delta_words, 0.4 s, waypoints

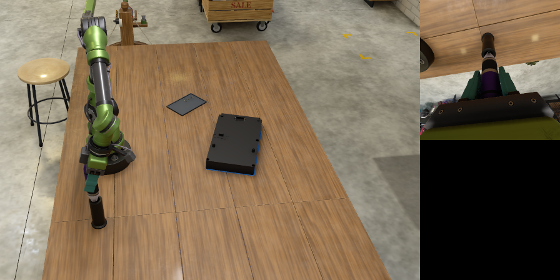R -321 967 1044, -31 95 -3, 14 1 -99, 39. Camera 1902, 2 61 79, 100 -3 0

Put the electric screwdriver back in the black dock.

R down 8 tipright 1 open 21
